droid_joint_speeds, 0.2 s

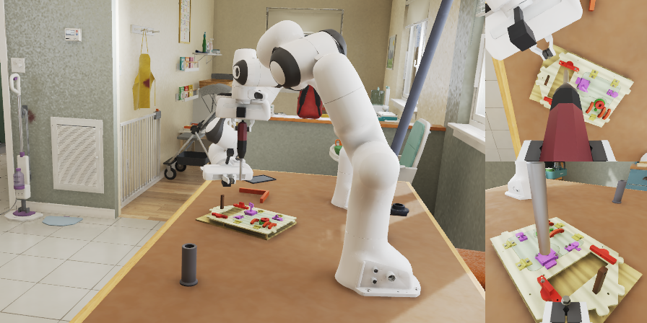R joints -27 42 30 116 48 75 32, 528 -164 110, -41 88 -25, 90 43 3, 2. L joints -1 29 60 96 -26 70 -26, 486 -123 328, 0 -1 -100, -100 0 0, 34. Camera 208 1623 590, 15 -96 -22, -99 -16 4

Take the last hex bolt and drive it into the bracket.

[-0.21, -0.01, 0.02, 0.11, 0.22, 0.20, -0.05, 1.00, 0.38, 0.25, -0.16, -0.68, -0.11, 0.43, -0.02, 1.00]
